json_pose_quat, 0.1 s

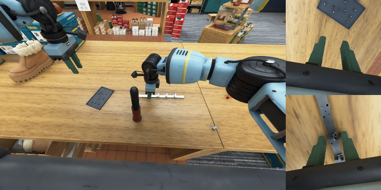R 560 -16 782, 1 1 -100, 100 0 1, 30. L 556 318 961, 0 0 -100, -100 -1 0, 30. Base. Camera 209 4 1238, 60 3 -80, 5 -100 0
{"right": {"position": [0.560, -0.016, 0.782], "rotation": [0.000, -0.707, -0.707, -0.005], "gripper": 0.030}, "left": {"position": [0.556, 0.318, 0.961], "rotation": [0.001, -0.711, 0.703, 0.001], "gripper": 0.030}, "base": [0.000, 0.000, 0.000]}

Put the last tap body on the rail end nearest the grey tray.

{"right": {"position": [0.560, -0.016, 0.797]}, "left": {"rotation": [0.000, -0.711, 0.703, 0.001]}}
